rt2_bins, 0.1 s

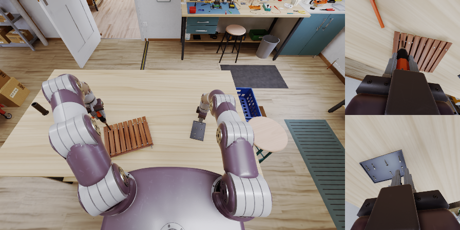R 570 -189 824, 0 0 -100, 95 -33 0, 12. L 486 448 971, -2 0 -100, 33 -94 0, 31. Base. Camera 16 4 1708, 55 1 -83, 2 -100 0

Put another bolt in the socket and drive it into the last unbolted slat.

0 128 128 128 128 128 128 222 128 128 131 128 128 128 255 128 128 128
